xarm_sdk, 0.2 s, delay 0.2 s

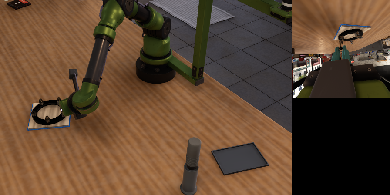R 427 104 91, -2 -77 -64, 100 -3 0, 11. Camera 685 932 802, -44 -64 -63, -83 56 0
arm.set_servo_cartesian([427.0, 103.7, 91.4, 179.9, 50.4, 88.3])
arm.set_gripper_position(96)

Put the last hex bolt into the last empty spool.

arm.set_servo_cartesian([496.5, 30.5, 87.9, 179.1, 60.0, 86.1])
arm.set_gripper_position(0)
